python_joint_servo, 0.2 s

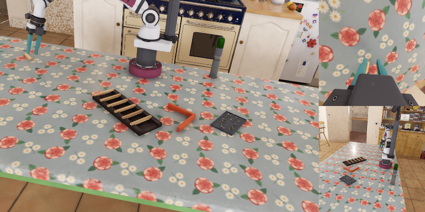R joints 83 57 69 0 50 -158, 107 -552 55, 18 -19 -97, 78 -57 25, 29. Camera 1395 191 644, -86 -6 -51, -13 98 12
arm.servo_j([1.446, 0.989, 1.206, 0.001, 0.874, -2.758])
arm.gripper.move(0.029)

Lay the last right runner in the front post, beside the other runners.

arm.servo_j([1.510, 1.040, 1.130, 0.016, 0.838, -2.750])
